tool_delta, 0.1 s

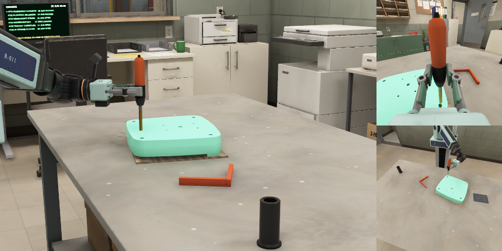R -146 266 1552, 99 0 -11, -11 0 -99, 30. Base. Camera 473, 0 23 97, 100 1 0

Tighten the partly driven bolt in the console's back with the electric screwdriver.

R500500500500500500490
